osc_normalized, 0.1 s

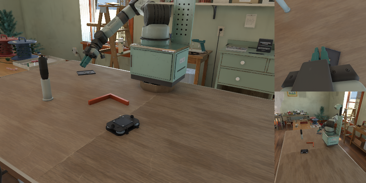R 78 -495 67, 70 -11 -71, -16 -99 0, 10. Camera 1023 478 414, -80 -48 -37, -52 85 3

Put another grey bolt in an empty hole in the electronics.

[-0.054, -0.040, -0.067, 0.001, -0.006, -0.034, 0.78]
